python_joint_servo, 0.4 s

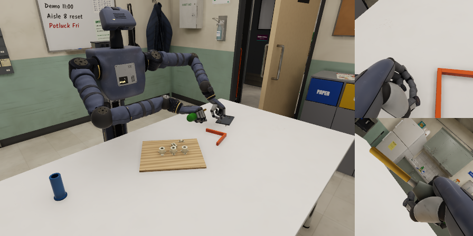R joints 62 12 -85 98 -6 -60 67, 584 130 163, 58 17 -80, 66 49 58, 0, tips 36 62 103, 19 35 73, 5 33 72, -9 28 69, -21 28 68. L joints 45 86 -72 117 40 -46 106, 473 397 70, 17 -39 -91, -71 -68 15, 0, tips 18 -42 105, 19 -52 106, 6 -44 67, -10 -42 60, -22 -40 54. Torso joints 666. Camera 1186 -616 624, -66 63 -41, 69 73 0
right.servo_j([1.090, 0.205, -1.485, 1.710, -0.105, -1.052, 1.163])
right.gripper.move(0.000)
right.move_thumb(0.036, 0.062, 0.103)
right.move_index(0.019, 0.035, 0.073)
right.move_middle(0.005, 0.033, 0.072)
right.move_ring(-0.009, 0.028, 0.069)
right.move_little(-0.021, 0.028, 0.068)
left.servo_j([0.790, 1.494, -1.257, 2.038, 0.707, -0.805, 1.854])
left.gripper.move(0.000)
left.move_thumb(0.018, -0.042, 0.105)
left.move_index(0.019, -0.052, 0.106)
left.move_middle(0.006, -0.044, 0.067)
left.move_ring(-0.010, -0.042, 0.060)
left.move_little(-0.022, -0.040, 0.054)
torso.move(0.666)

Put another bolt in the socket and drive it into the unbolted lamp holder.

right.servo_j([1.096, 0.204, -1.485, 1.713, -0.091, -1.060, 1.154])
right.move_thumb(0.034, 0.066, 0.102)
right.move_index(0.021, 0.045, 0.056)
right.move_middle(0.005, 0.043, 0.057)
right.move_ring(-0.010, 0.042, 0.050)
right.move_little(-0.022, 0.041, 0.046)
left.servo_j([0.803, 1.582, -1.242, 1.910, 1.022, -0.533, 1.174])
left.move_thumb(0.018, -0.034, 0.106)
left.move_index(0.018, -0.059, 0.108)
left.move_middle(0.006, -0.044, 0.072)
left.move_ring(-0.010, -0.043, 0.063)
left.move_little(-0.021, -0.039, 0.058)
